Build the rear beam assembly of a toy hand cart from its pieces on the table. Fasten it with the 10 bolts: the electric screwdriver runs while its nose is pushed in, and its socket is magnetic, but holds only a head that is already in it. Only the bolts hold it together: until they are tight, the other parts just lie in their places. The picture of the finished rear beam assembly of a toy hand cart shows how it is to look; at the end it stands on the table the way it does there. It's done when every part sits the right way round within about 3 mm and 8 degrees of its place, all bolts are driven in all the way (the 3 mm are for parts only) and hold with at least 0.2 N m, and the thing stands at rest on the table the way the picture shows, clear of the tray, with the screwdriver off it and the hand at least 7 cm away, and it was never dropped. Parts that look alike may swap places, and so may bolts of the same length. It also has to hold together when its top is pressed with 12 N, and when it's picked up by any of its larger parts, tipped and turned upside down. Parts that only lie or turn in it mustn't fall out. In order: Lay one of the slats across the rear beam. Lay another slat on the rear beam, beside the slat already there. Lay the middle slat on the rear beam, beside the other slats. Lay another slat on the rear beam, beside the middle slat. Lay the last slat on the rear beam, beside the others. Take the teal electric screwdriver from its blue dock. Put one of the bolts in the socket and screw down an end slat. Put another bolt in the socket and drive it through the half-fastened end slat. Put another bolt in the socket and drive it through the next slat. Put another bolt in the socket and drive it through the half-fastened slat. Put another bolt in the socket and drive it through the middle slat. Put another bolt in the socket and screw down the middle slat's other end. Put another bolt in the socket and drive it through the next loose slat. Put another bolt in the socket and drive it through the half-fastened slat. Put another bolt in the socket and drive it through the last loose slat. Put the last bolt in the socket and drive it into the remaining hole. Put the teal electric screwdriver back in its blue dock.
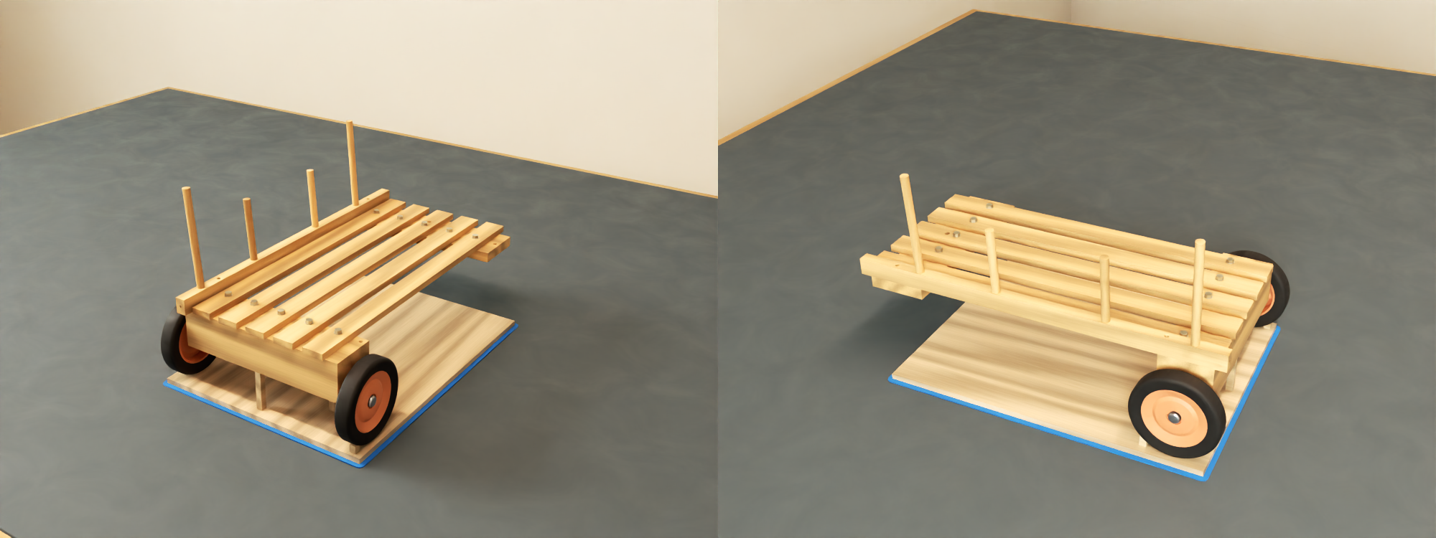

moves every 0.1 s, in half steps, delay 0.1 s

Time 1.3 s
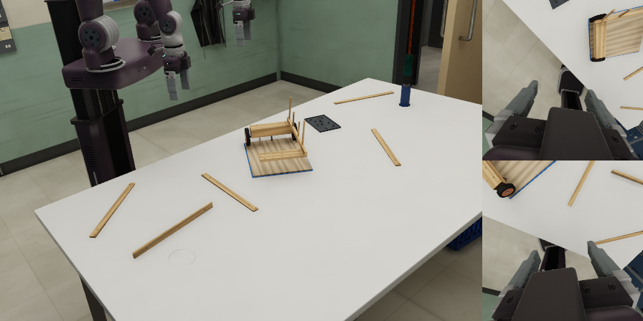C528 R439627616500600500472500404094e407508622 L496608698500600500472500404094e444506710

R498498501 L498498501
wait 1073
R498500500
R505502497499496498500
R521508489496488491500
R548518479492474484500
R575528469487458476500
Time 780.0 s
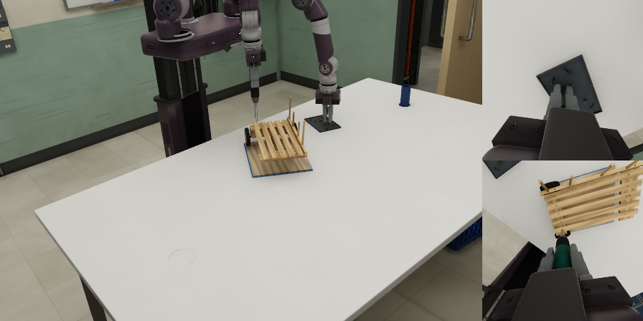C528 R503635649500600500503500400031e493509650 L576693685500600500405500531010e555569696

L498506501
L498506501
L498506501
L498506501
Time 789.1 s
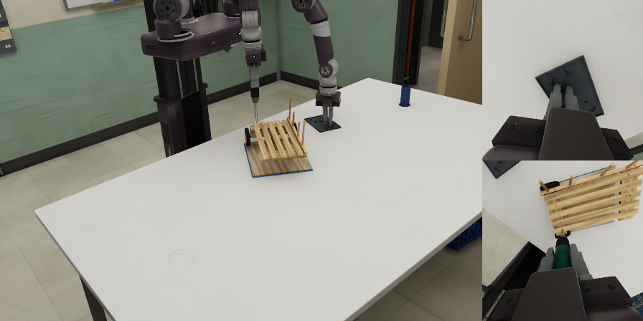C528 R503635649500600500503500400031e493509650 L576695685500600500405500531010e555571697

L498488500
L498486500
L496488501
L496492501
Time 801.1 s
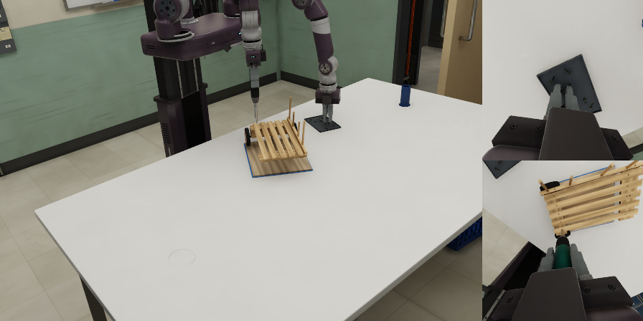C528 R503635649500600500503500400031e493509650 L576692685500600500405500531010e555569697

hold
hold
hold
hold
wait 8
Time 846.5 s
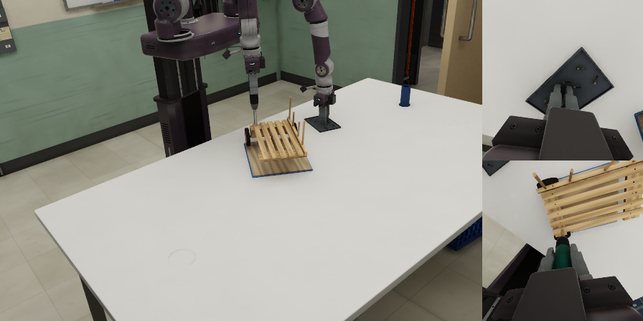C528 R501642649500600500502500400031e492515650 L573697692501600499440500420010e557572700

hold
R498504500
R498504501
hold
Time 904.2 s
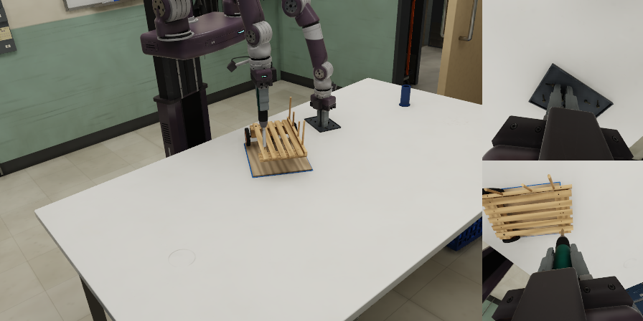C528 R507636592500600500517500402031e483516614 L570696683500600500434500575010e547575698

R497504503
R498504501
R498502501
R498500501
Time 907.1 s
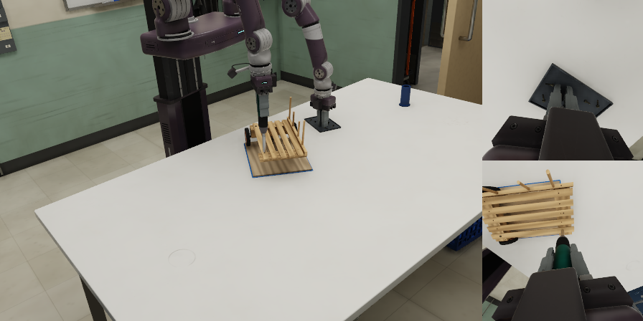C528 R507641592500600500517500402031e485520612 L570696683500600500434500575010e547575698

hold
R498506501
hold
hold
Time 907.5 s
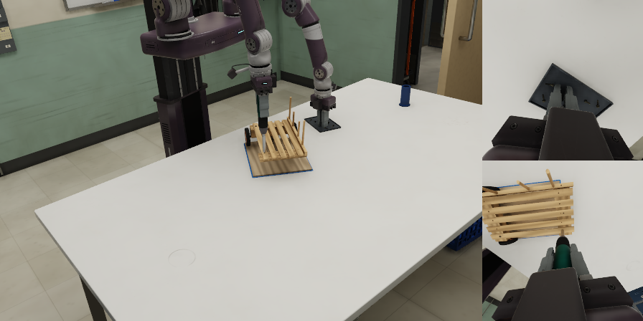C528 R507641592500600500517500402031e485520612 L570696683500600500434500575010e547575698

hold
R498506501
hold
R498506501500502500500
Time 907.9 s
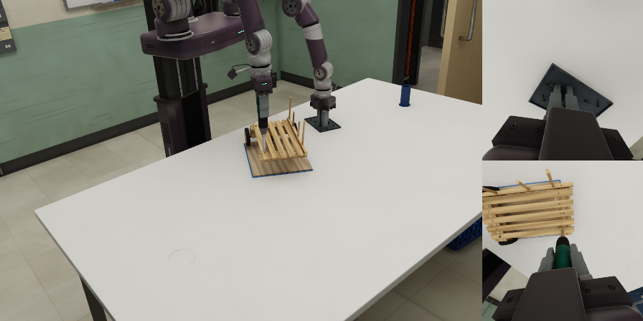C528 R507641592500600500517500402031e485520612 L570697683500600500434500575010e547575698

hold
R498506501
hold
R498506501
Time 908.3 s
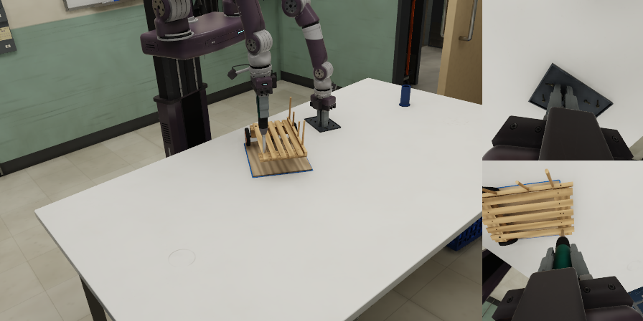C528 R507642592500600500517500401031e486521612 L570696683500600500434500575010e547575698

hold
R498506501
hold
R498506501
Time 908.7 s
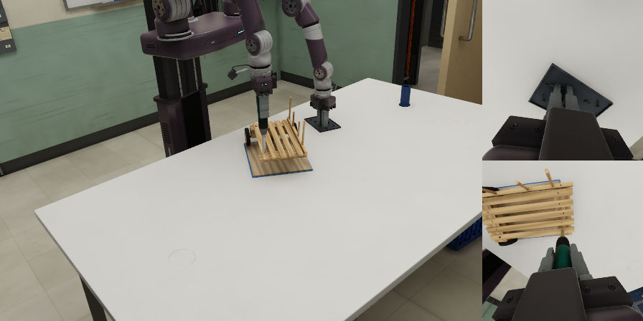C528 R507642592500600500517500401031e486521612 L570696683500600500434500575010e547575698

hold
R498506501
hold
R498506501
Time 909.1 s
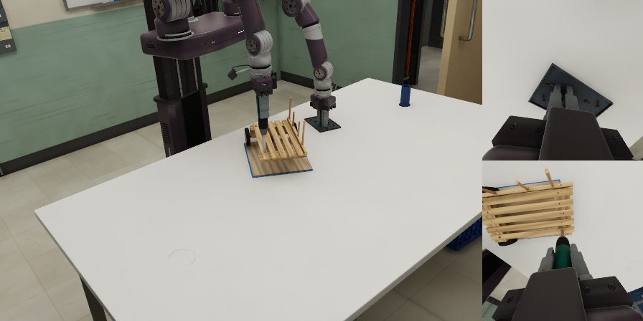C528 R507642592500600500517500401031e486521612 L570696683500600500434500575010e547575698

hold
R498506501
R498506501
hold
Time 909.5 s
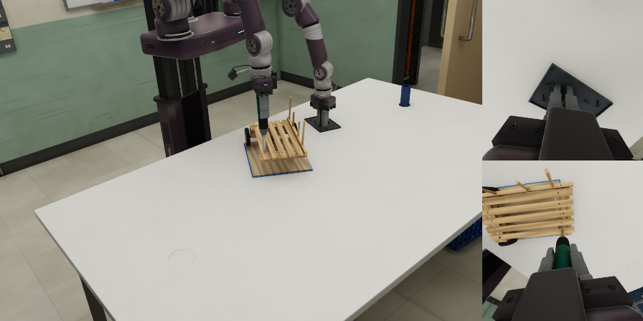C528 R507642592500600500517500401031e486521611 L570696683500600500434500575010e547575698

R498506501
R498506501
hold
R498506501500502498500
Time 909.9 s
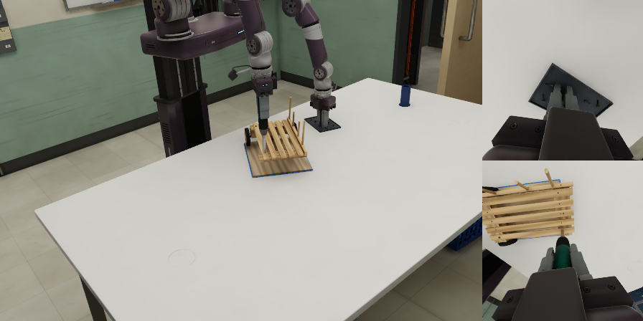C528 R507643592500600500517500401031e486521611 L570696683500600500434500575010e547575698

hold
R498506501
R498506501
hold
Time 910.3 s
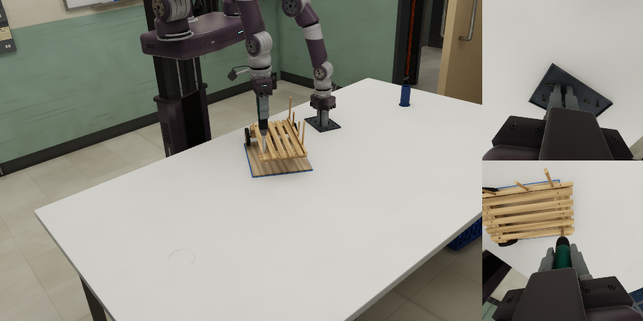C528 R507643592500600500516500401031e486521611 L570696683500600500434500575010e547575698

hold
hold
R500506502
hold
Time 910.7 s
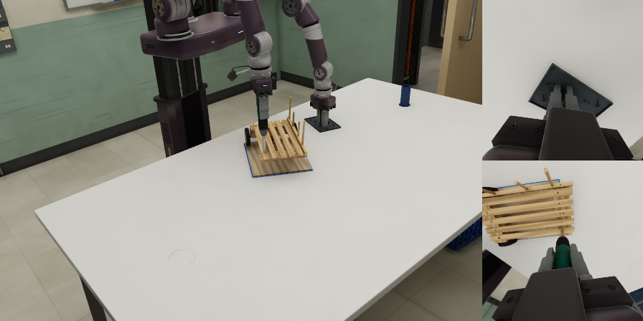C528 R507643592500600500516500401031e486522611 L570696683500600500434500575010e547575698

hold
hold
hold
Re489516510
hold
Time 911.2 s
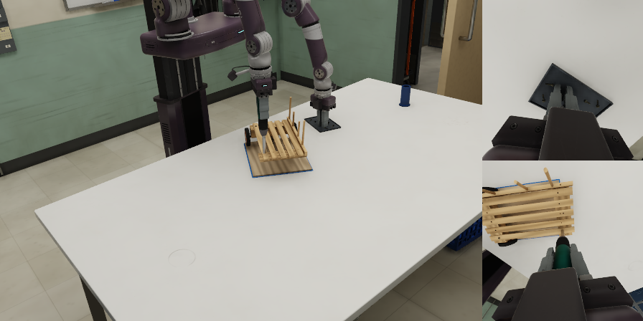C528 R507643592500600500516500401031e486522611 L570696683500600500434500575010e547575698

L498498501500500500497
hold
hold
R498498501 L500500500500500500497
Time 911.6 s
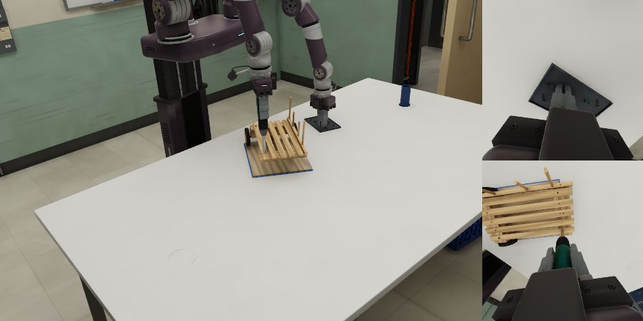C528 R507643592500600500516500401031e484523613 L570696683500600500434500575004e547575698

R498490501
R500482502
R500472502
R500460502
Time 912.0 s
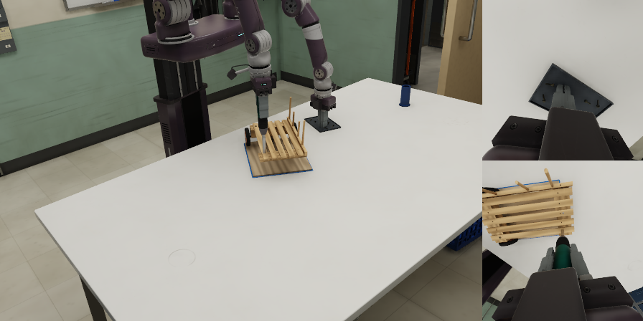C528 R507641592500600500516500401031e483521613 L570696683500600500433500575002e547575698

R497460503 L497498503500500500506
R497468503
R498476501
R500486500
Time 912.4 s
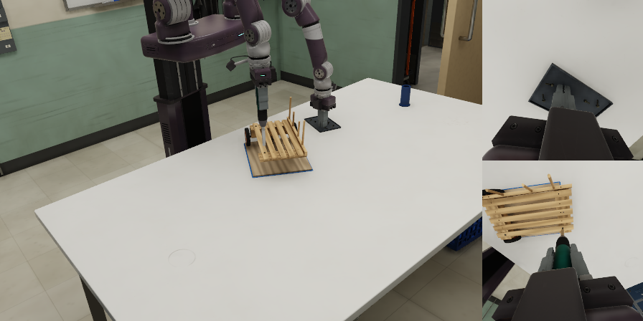C528 R507634593500600500516500401031e481516616 L570696683500600500433500575002e547575698

hold
hold
hold
hold
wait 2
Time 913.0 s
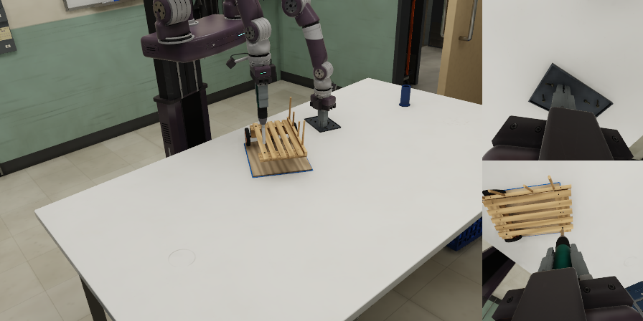C528 R507633592500600500516500401031e480515616 L570696683500600500433500575002e547575698

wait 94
L498496500
L498490500
L496480501498496501500
L494472501497488503500
L488468499497474505500
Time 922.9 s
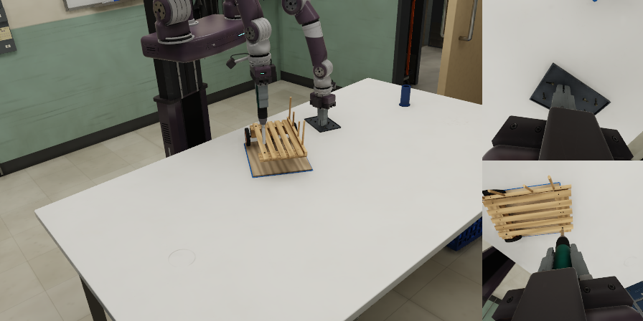C528 R507633592500600500516500401031e480515616 L570694683500600499432500573002e547573698

L480468497498458510500
L474472496497446514500
L471474493494436515500
L467476492496432518500
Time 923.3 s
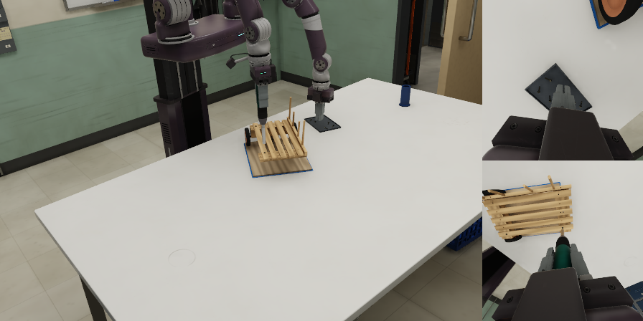C528 R507633592500600500516500401031e480515616 L566688682493600495412496547002e546567699

L467476492498430518500
L468476495499430520500
L468474496499432520500
R498494508500502498500 L466474496501432523500
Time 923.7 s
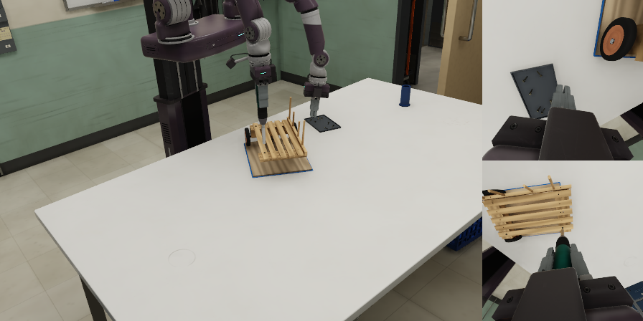C528 R507633592500600500516500401031e480515616 L559683680485598488401484499002e546562700

R498494518503504497500 L466474496503432523500
R497492536506506493500 L468476495506434526500
R498490553511508488500 L468474495506434526500
R497486573516512483500 L468474495508434527500
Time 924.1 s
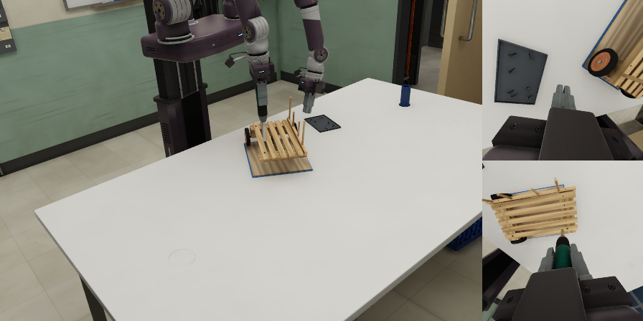C528 R507632598504600503513503401030e480514617 L552678679475595481418469452002e546558701

R497482590520516478500 L468476495510436527500
R495480600522518476500 L466476494511438529500
R495480600524516477500 L467476492511438529500
R495482598524516477500 L469474493513438532500
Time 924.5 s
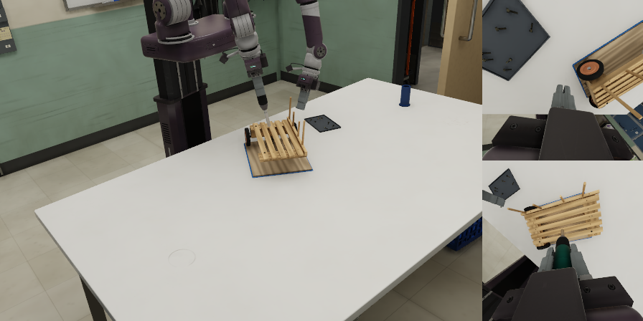C528 R506629616520597516502516401031e475510623 L546673677467591475457462418002e547554702

R496482596524516479500 L468474495515438532500
R496484596525516479500 L468474495516440535500
R495484598527514480500 L466474494518442535500
R494486593525512481500 L466474494520442536500
